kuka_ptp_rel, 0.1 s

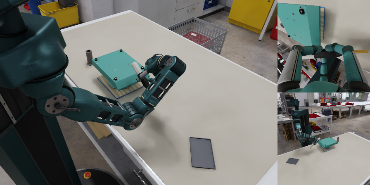R joints -52 39 96 70 -101 159, 207 452 177, -54 15 -83, 39 -82 -41, 22, tips 0 -13 144, 11 7 145, -27 16 151. Torso joints 546. Base. Camera 450 -329 813, -25 70 -67, 94 33 1

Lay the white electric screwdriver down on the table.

PTP_REL {A1 -0.36, A2 -0.46, A3 0.49, A4 -4.15, A5 -0.71, A6 -1.32}
GRIP(7.0)
